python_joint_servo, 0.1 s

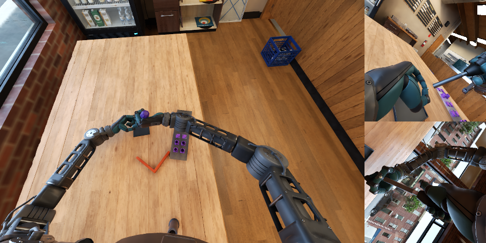R joints 53 11 -82 80 -1 29 -33, 474 256 220, 56 81 14, -83 55 12, 0, tips 66 95 79, 21 30 72, 5 27 64, -12 29 62. L joints -12 46 -6 89 138 -47 -26, 461 284 68, 1 -97 -24, -100 0 -6, 0, tips 18 -40 106, 20 -52 108, 7 -45 63, -10 -43 56. Torso joints 330. Base. Head 7 66. Camera 219 7 711, 41 5 -91, 12 -99 0
right.servo_j([0.925, 0.184, -1.437, 1.394, -0.009, 0.509, -0.583])
right.gripper.move(0.000)
right.move_thumb(0.066, 0.095, 0.079)
right.move_index(0.021, 0.030, 0.072)
right.move_middle(0.005, 0.027, 0.064)
right.move_ring(-0.012, 0.029, 0.062)
left.servo_j([-0.206, 0.798, -0.103, 1.562, 2.411, -0.824, -0.448])
left.gripper.move(0.000)
left.move_thumb(0.018, -0.040, 0.106)
left.move_index(0.020, -0.052, 0.108)
left.move_middle(0.007, -0.045, 0.063)
left.move_ring(-0.010, -0.043, 0.056)
torso.move(0.330)
base.move(0.000, 0.000, 0.000)
head.move(0.122, 1.144)

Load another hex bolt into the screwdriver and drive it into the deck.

right.servo_j([0.922, 0.173, -1.439, 1.377, -0.011, 0.512, -0.584])
right.move_thumb(0.064, 0.096, 0.079)
right.move_index(0.021, 0.030, 0.067)
right.move_middle(0.005, 0.030, 0.060)
right.move_ring(-0.012, 0.032, 0.057)
left.servo_j([-0.237, 0.774, -0.076, 1.581, 2.417, -0.798, -0.471])
left.move_thumb(0.018, -0.046, 0.102)
left.move_index(0.020, -0.047, 0.105)
